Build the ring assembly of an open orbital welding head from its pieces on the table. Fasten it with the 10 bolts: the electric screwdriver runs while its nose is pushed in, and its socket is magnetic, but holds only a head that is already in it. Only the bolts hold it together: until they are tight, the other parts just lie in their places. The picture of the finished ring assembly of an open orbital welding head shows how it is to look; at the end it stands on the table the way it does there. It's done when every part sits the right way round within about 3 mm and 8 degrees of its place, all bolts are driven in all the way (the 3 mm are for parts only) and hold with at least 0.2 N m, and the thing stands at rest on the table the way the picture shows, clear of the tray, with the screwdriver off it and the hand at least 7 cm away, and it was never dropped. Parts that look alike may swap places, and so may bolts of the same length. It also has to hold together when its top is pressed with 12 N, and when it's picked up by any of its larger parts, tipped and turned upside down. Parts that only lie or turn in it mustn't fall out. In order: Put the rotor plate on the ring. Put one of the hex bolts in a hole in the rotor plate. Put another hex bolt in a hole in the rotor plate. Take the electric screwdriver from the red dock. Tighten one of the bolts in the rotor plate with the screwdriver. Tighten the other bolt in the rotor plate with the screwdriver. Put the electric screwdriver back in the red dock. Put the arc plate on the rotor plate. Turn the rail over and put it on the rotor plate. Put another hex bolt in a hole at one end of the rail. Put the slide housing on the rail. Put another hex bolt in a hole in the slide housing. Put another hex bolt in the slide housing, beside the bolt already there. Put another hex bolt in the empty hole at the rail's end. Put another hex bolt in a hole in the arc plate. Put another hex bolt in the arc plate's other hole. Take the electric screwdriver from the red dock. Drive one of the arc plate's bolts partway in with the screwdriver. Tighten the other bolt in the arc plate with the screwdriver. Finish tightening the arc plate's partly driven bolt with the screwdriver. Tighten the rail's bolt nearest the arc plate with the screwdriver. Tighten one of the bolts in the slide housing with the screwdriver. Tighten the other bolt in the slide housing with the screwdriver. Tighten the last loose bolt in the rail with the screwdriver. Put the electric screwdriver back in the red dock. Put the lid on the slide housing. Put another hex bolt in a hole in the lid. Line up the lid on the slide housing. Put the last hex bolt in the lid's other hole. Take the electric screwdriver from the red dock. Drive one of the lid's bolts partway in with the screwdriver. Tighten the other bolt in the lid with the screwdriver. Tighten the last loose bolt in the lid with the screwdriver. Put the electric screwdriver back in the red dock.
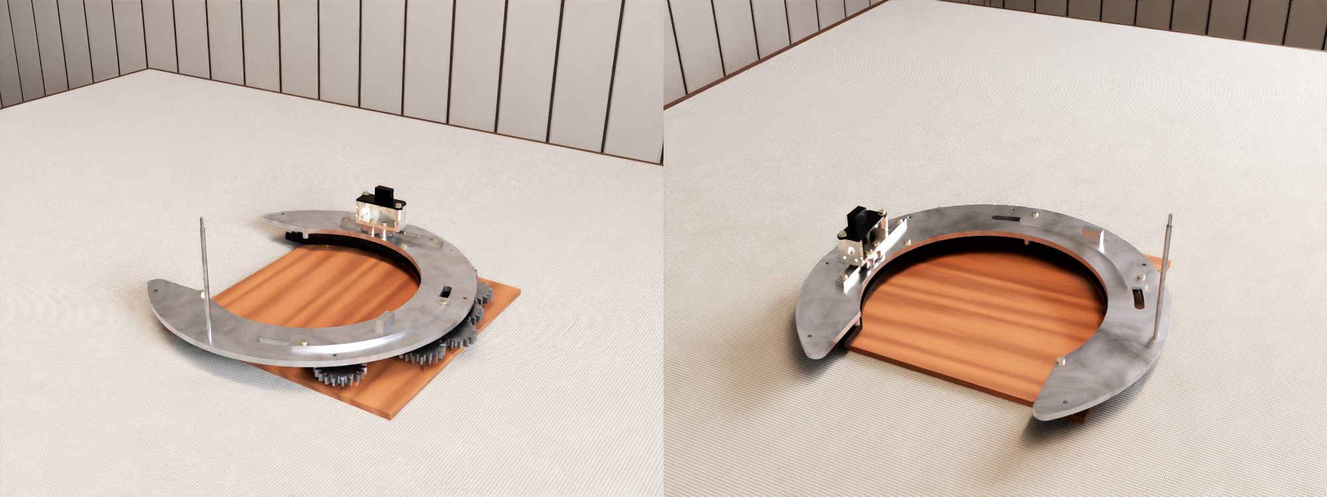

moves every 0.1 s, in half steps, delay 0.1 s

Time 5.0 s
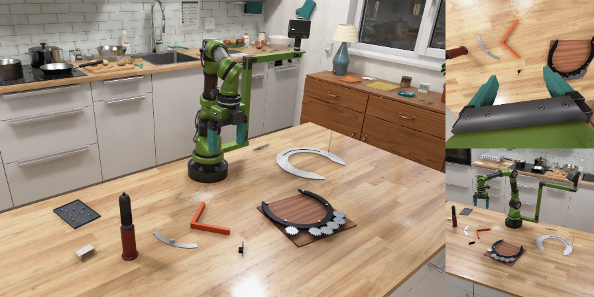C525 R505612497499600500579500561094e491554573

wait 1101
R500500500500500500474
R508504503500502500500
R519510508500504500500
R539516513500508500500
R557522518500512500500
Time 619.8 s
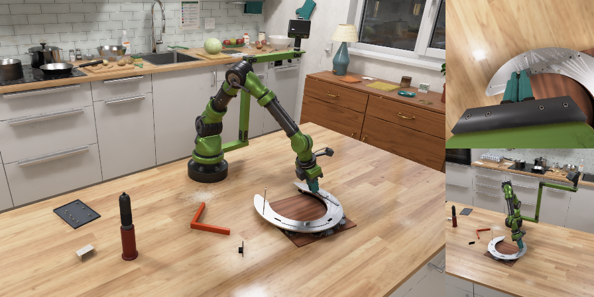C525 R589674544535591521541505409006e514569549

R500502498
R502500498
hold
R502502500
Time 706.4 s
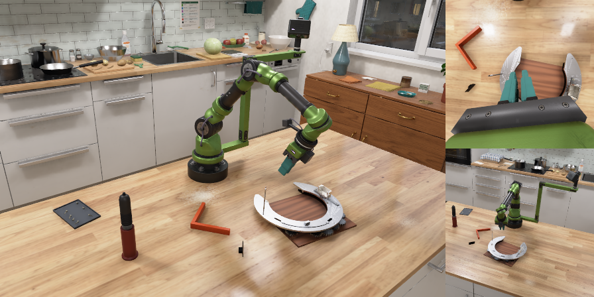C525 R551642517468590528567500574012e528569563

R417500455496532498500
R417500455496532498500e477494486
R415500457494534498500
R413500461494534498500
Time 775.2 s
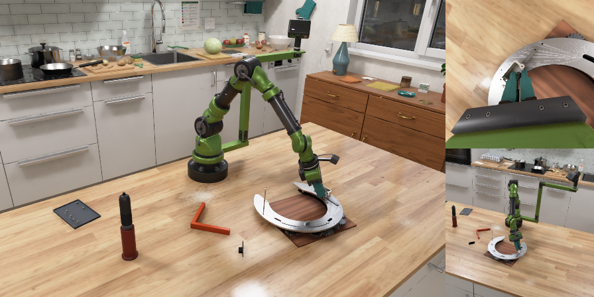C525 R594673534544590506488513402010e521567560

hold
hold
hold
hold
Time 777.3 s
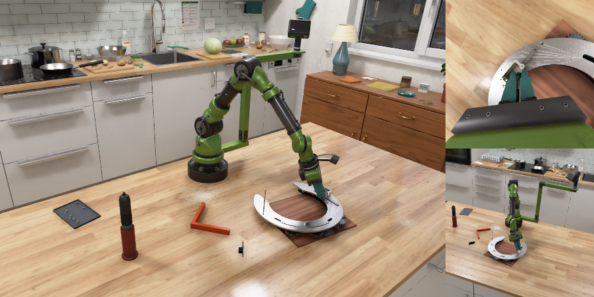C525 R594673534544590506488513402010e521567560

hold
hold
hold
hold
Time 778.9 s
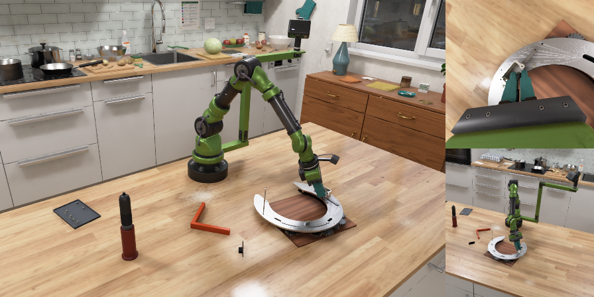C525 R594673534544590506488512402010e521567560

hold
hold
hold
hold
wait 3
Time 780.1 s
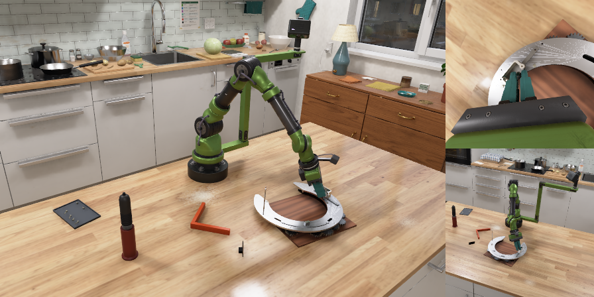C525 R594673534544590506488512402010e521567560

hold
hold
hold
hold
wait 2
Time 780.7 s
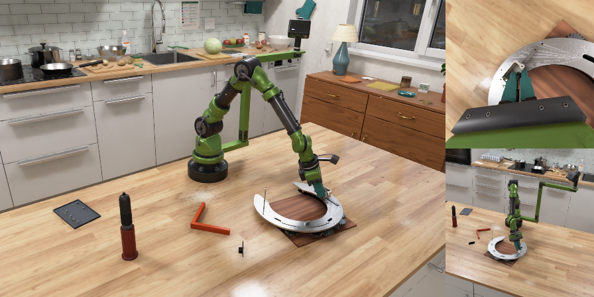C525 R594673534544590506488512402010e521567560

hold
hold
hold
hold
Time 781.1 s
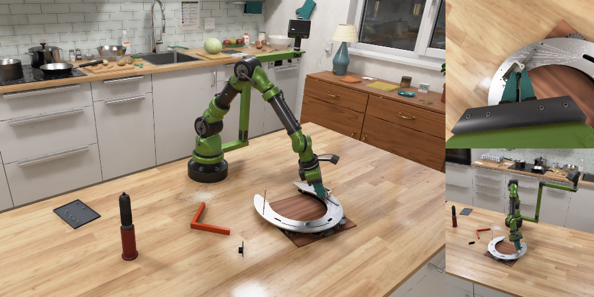C525 R594673534544590506488512402010e521567560

hold
hold
hold
hold
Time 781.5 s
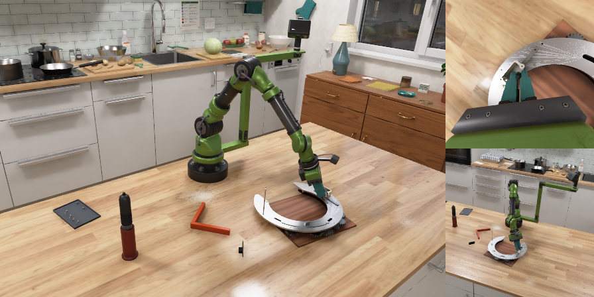C525 R594673534544590506488512402010e521567560

hold
hold
hold
hold
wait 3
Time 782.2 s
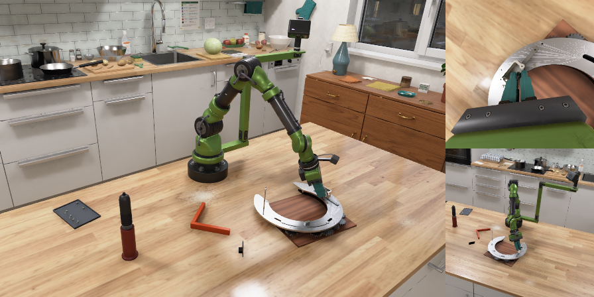C525 R594673534544590506488513402010e521567560

hold
hold
hold
hold
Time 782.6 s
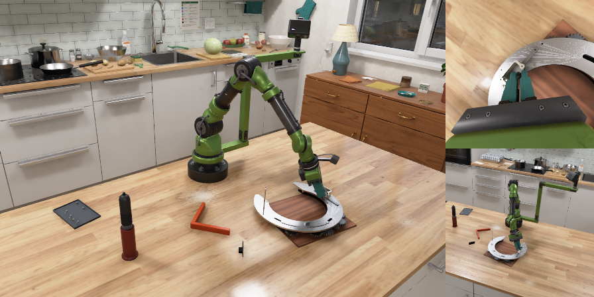C525 R594673534544590506488512402010e521567560

hold
hold
hold
hold
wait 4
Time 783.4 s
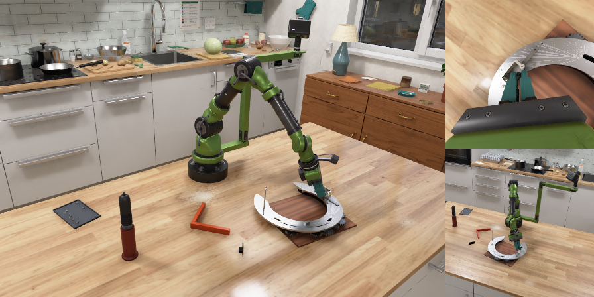C525 R594673534544590506488513402010e521567560

hold
hold
hold
hold
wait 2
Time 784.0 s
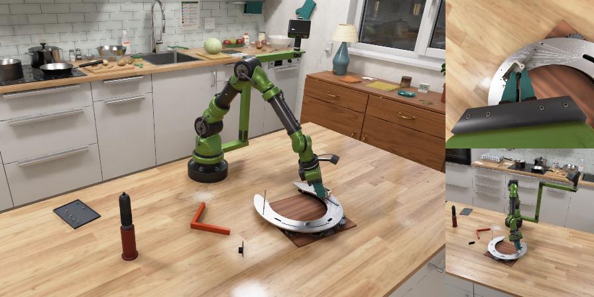C525 R594673534544590506488513402010e521567560

hold
hold
hold
hold
hold
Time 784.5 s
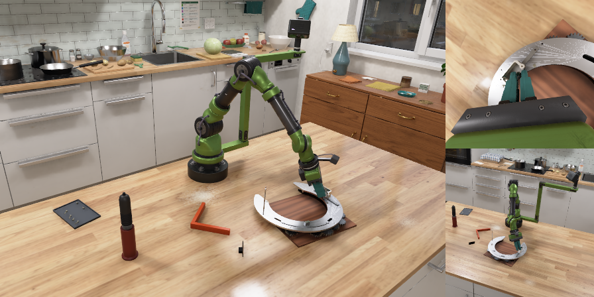C525 R594673534544590506488513402010e521567560

hold
hold
hold
hold
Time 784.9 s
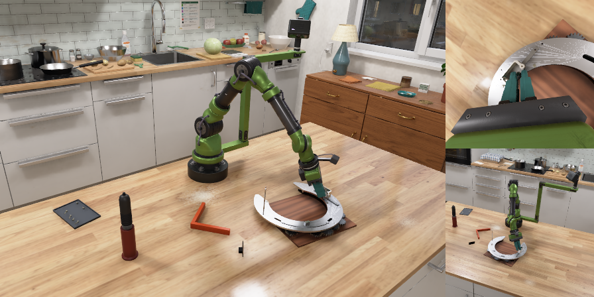C525 R594673534544590506488512402010e521567560

hold
hold
hold
hold
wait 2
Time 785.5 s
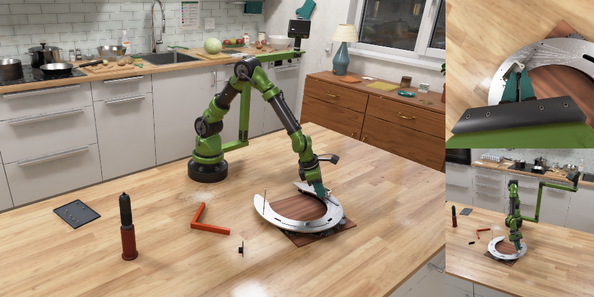C525 R594673534544590506488512402010e521567560

hold
hold
hold
hold
hold
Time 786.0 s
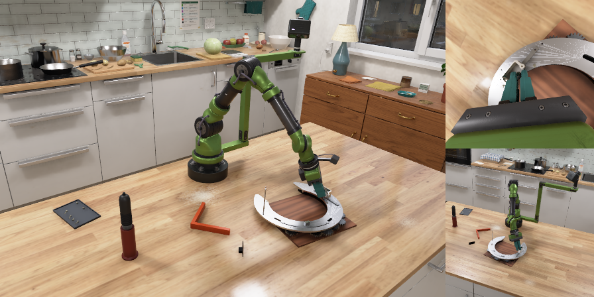C525 R594673534544590506488513402010e521567560

hold
hold
hold
hold
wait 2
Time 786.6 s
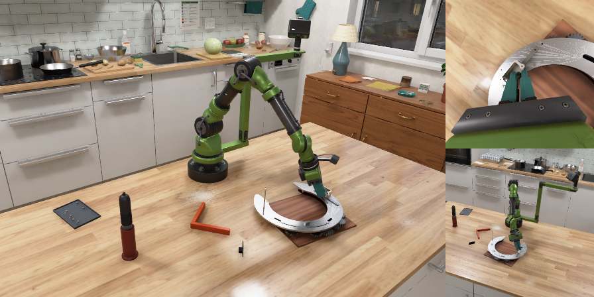C525 R594673534544590506488513402010e521567560

hold
hold
hold
hold
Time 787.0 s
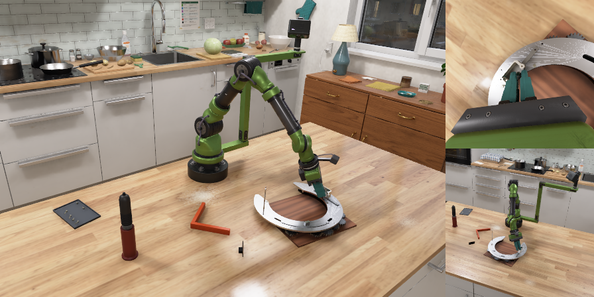C525 R594673534544590506488513402010e521567560

hold
hold
hold
hold
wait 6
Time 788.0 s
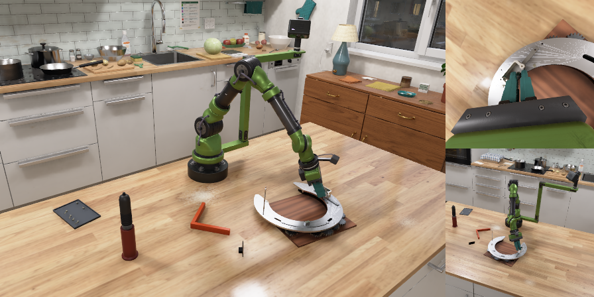C525 R594673534544590506488512402010e521567560

hold
hold
hold
hold
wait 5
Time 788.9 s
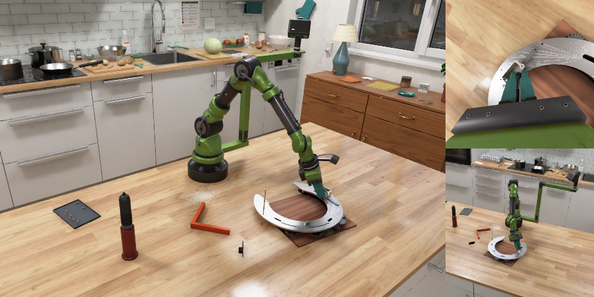C525 R594673534544590506488512402010e521567560

hold
hold
hold
hold
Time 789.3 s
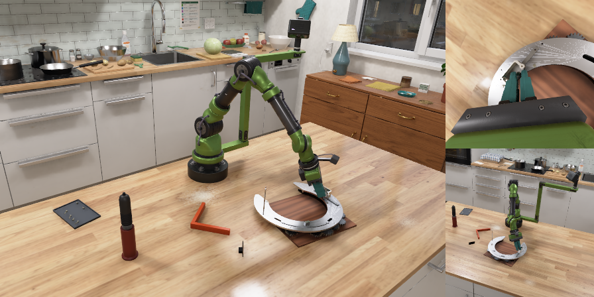C525 R594673534544590506488513402010e521567560

hold
hold
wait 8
R498492500
R496478500
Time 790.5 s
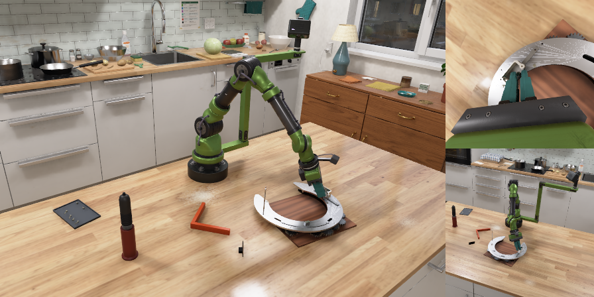C525 R594673534544590506488513402010e521567560

R488460499500504502500
R476440500500510502500
R466428497500520502500
R458426493500532502500
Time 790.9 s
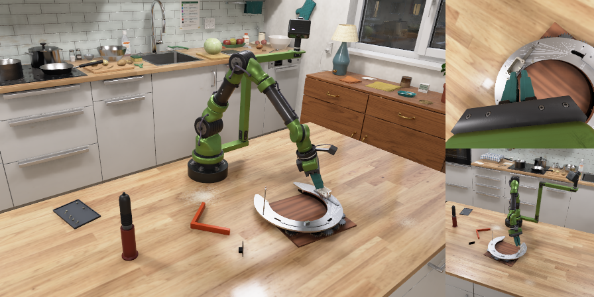C525 R590662534543590503482512402010e517562565

R449430490500540504510
R437440483500542506500
R428452474500540504500
R420466466500536504500
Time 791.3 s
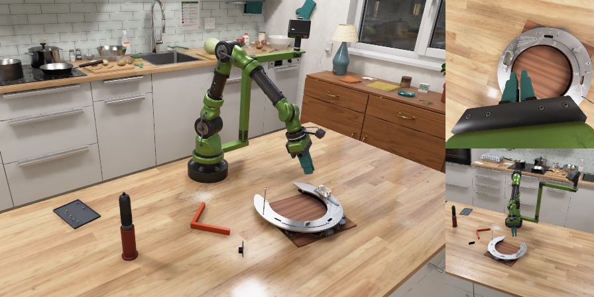C525 R577647531540591490454511412010e505555578

R415476461500532504500
R411482457500530504500
R413488457502528504500
R415494457502524504500
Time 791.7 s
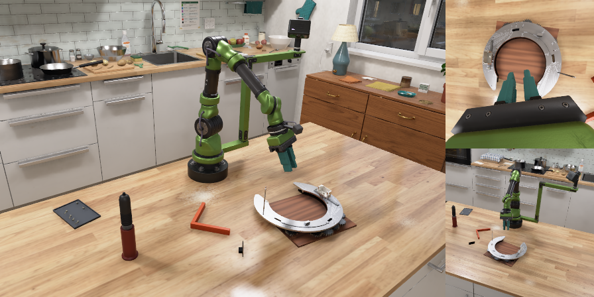C525 R558642522535592481433510426020e493553584

R413498455500524504500
R411500453500524504500
R409500453502522502500
R409498453502522502500
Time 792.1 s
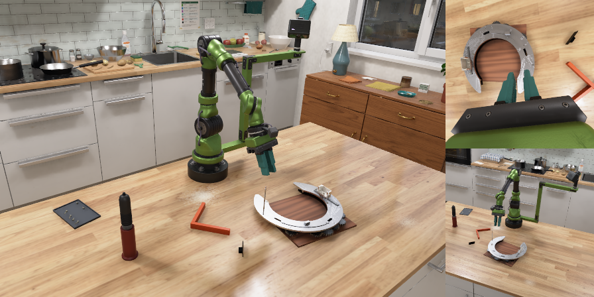C525 R539641513529593476421509439020e488553586

R407498457500522504500
R407500461500522504500
R406500467500522502500
R406498471502522502500
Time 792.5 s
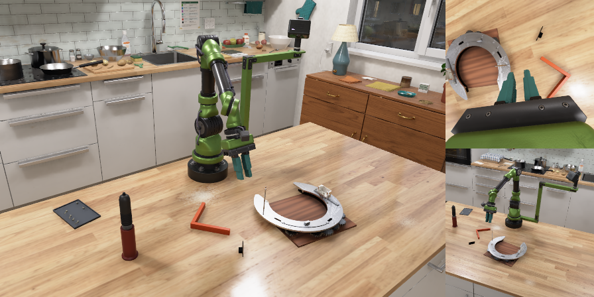C525 R518641504523593472412508454020e486553587

R404500474502522502500
R403502480500522502500
R403500488500522504500
R402498492502522504500
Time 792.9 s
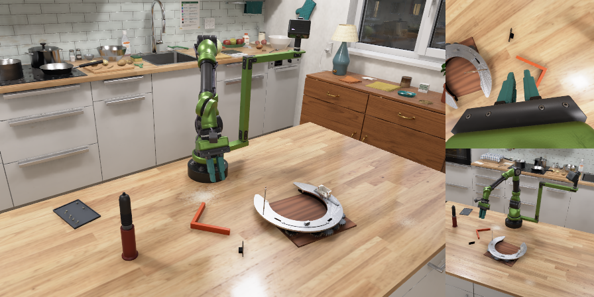C525 R496641499517594469405507469020e486553586

R402498494502522502500
R402500498502522502500
R401500504502522502500
R401500508502522502500
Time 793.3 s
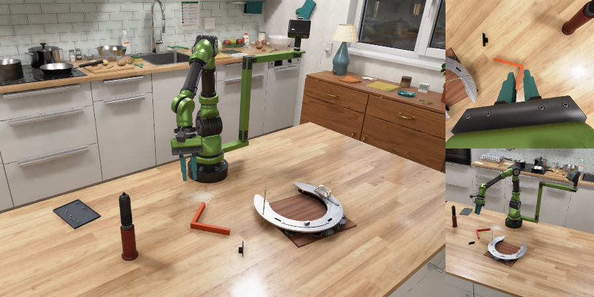C525 R474641499510594469401506486020e485553585

R399500510502522502500
R400500516502522502500
R402500520502520502500
R404500523502520502500
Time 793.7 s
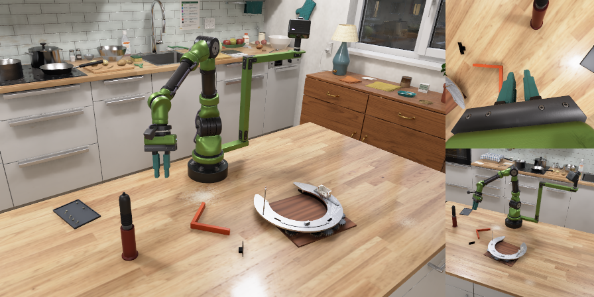C525 R452641502504595469400505503020e486553581

R404502525502520502500
R404502525502522502500
R402504526502522502500
R402508528502522500500
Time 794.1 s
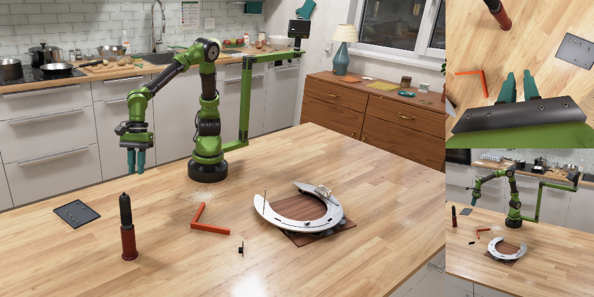C525 R431641508498595470402504519020e485554573

R404514527502524500500
R408516527502524502500
R410522525502526502500
R412528521504528502500
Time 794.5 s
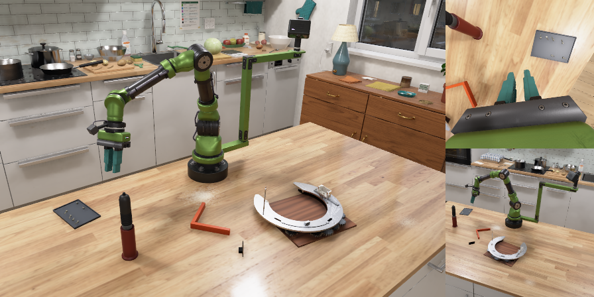C525 R410644514493596473407503537020e480558561

R416540518504530500500
R421552514502532500500
R431564507502534502500e461556433
R448576500504534502500
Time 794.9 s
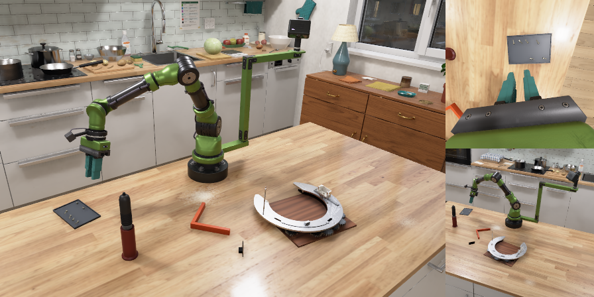C525 R391654518487597477418503557020e470567548

R462578497504530500500e477564438
R470574496502528500500e482564442
R476562494502522502500
R484550497502516502500
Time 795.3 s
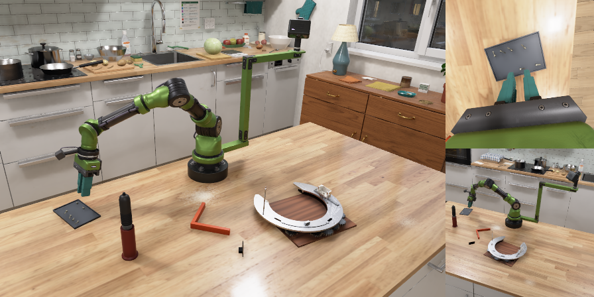C525 R383671518483597483433501574020e464581534

R490538497500510500500
R494528498500504500500e495526484
R496516500500502500500
R498506500
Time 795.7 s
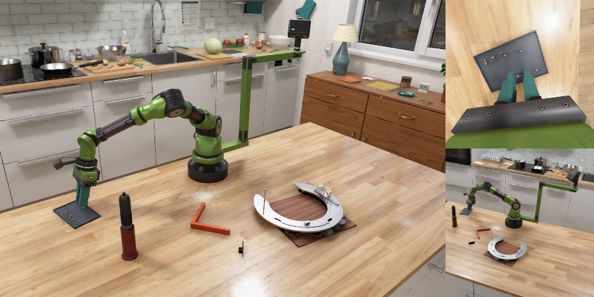C525 R381678517481597485438500579020e461589529

hold
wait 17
R500502498
R500508498
R500514498
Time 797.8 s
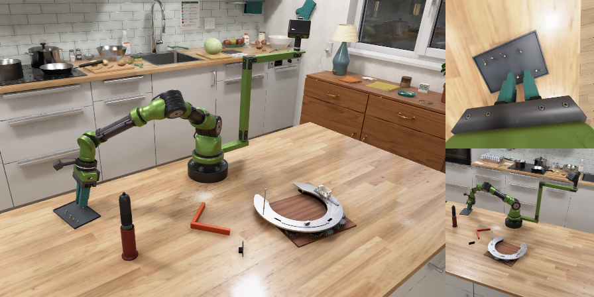C525 R381679517481597485438500579020e461590529

R498516498e499516490
R498516496
R498512496e503518488
R498506498
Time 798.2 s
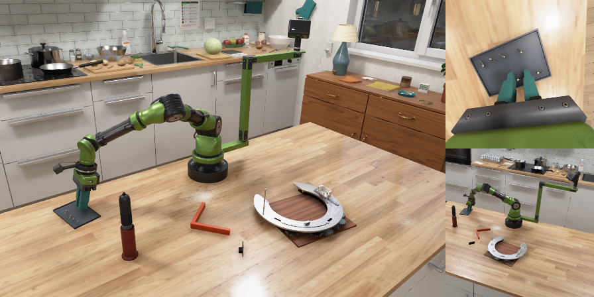C525 R381682517481597485438500579020e461592527

hold
hold
R500502500500500500480
hold
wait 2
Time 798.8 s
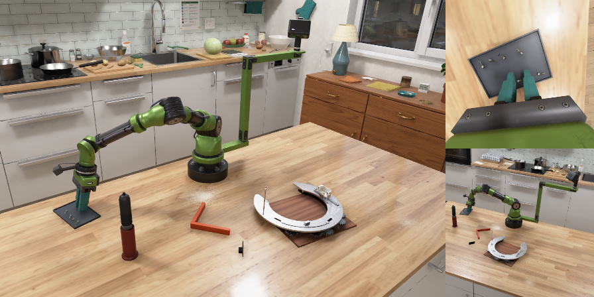C525 R380683517481597485438500579019e461594526

hold
hold
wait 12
R502492500
R504478500
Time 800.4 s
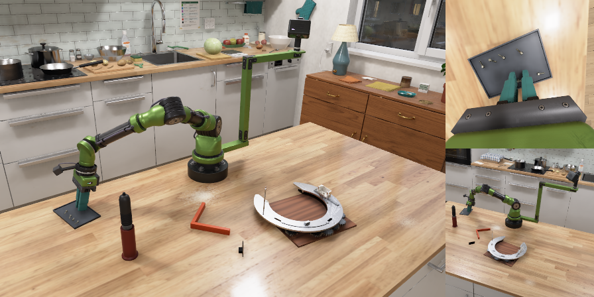C525 R380683517481597485438500579014e461594526

R516462497502496496500
R535456493507492492500
R557458490509490491500
R575466490511486489500
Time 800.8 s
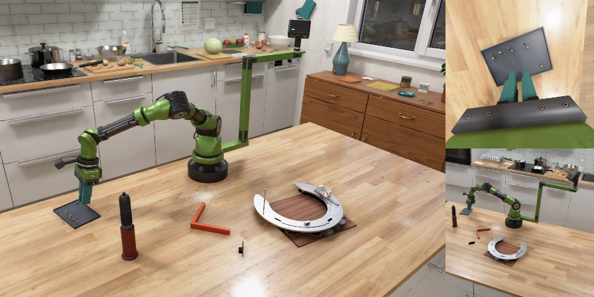C525 R386674515485598487435500576014e465590527

R585478491511484489500
R589490491509484491500
R589498489504484494500
R591502487502482498500
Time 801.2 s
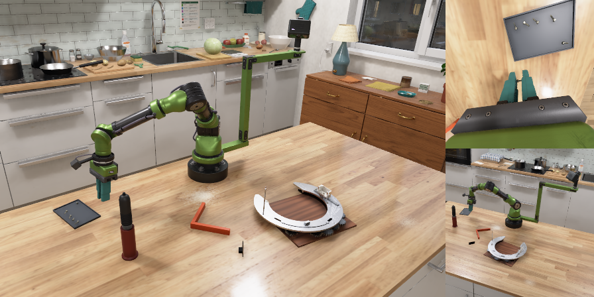C525 R405670513493599492427500568014e477583529

R592502483500482500500
R590502481498484502500
R586506483494486504500
R579512484492486503500
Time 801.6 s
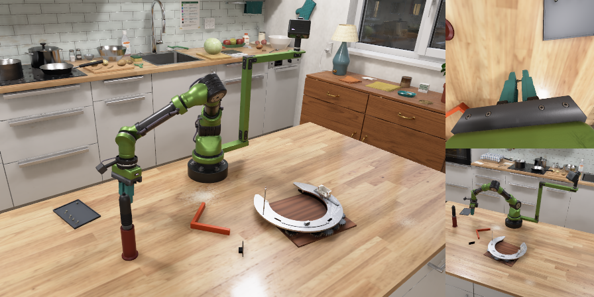C525 R425671509493599490418500558014e492577533

R567520489492486505500e546488522
R554528496490488505500
R544532499490492505500
R534534499492494503500
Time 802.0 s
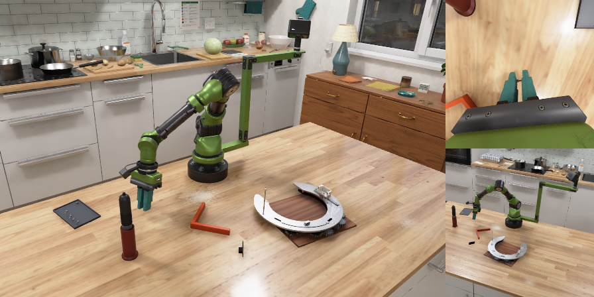C525 R439676507490598482413500550014e502573538

R522532502496496502500
R512526503498498502500
R506520500
R502514500
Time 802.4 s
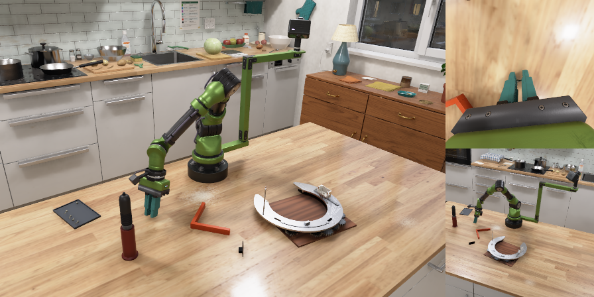C525 R443682507489597479412500547014e503573538

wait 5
R500500500500500500514
R500500500500500500507
hold
hold
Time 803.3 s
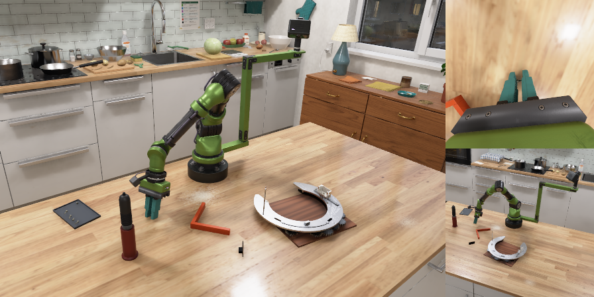C525 R443683507489597479412500547014e503574537

hold
hold
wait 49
R498494500
R498484500
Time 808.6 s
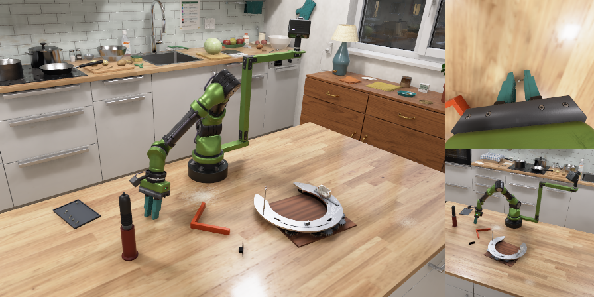C525 R443683507489597479412500547021e503574537

R500476498504494498500
R502472498512482495500
R504474500519470493491
R502486502525464492500
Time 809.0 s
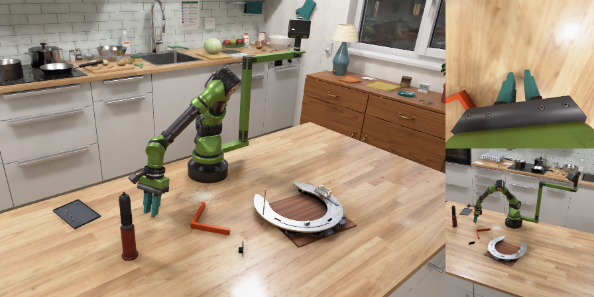C525 R443679507492598482409500542021e503573539

R502496502531460492500
R502500502533458494500
R502500500530458496500
R502500502530458498500
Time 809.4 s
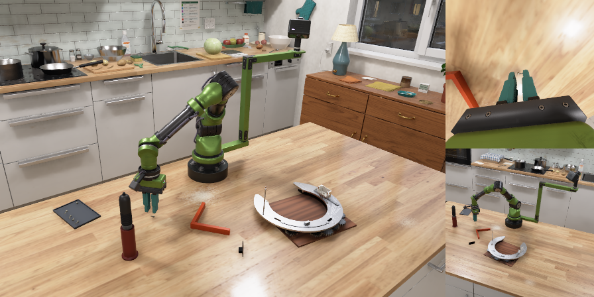C525 R444677507500600503401499513012e501576535

R504498502530458502500
R504498500530460504500
R504498500530460506500
R502498500529458508500
